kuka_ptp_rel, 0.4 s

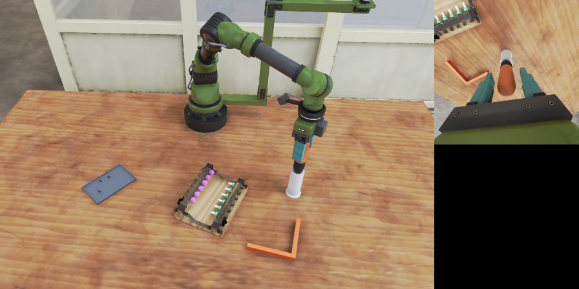R joints -11 35 46 79 -52 91 -29, 363 309 189, 0 0 -100, -87 50 0, 56. Camera 1109 109 884, -74 -4 -68, -6 100 0

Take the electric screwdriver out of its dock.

PTP_REL {A1 0.04, A2 0.21, A3 -0.06, A4 0.49, A5 0.14, A6 -0.79, A7 0.47}
